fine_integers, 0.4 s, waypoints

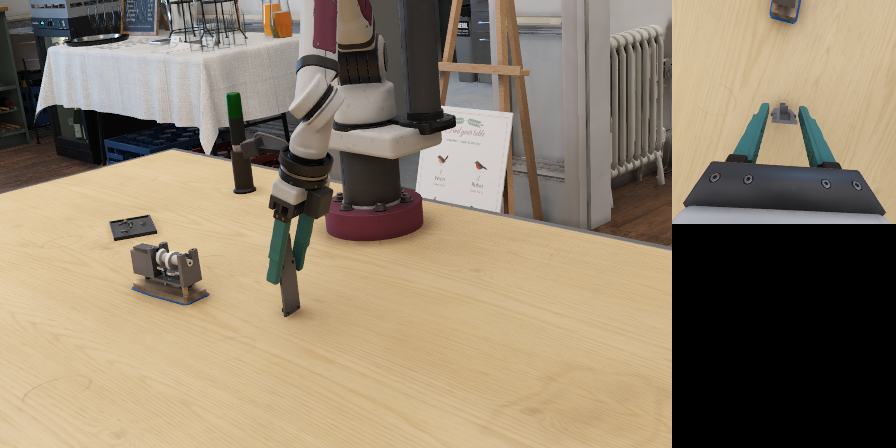R 336 179 66, 8 -32 -94, -97 -26 1, 43. Camera 1064 1154 505, -62 -73 -30, -74 66 -9
33601,17876,6640,23048,-17726,3841,4306

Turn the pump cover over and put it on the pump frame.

33550,18535,5382,19968,-15392,8408,4306
